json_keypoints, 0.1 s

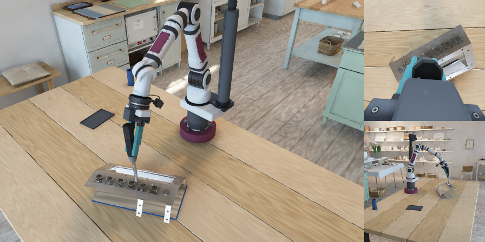R 453 104 247, 42 12 -90, -8 -98 -17, 28. Camera 838 678 850, -59 -55 -59, -68 73 0
{"arm": {"points": [402.7, 89.8, 355.3, 455.0, 127.8, 251.4, 451.3, 80.8, 243.3]}}

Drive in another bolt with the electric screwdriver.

{"arm": {"points": [390.8, 75.9, 353.1, 444.2, 106.0, 249.4, 442.7, 86.6, 245.0]}}
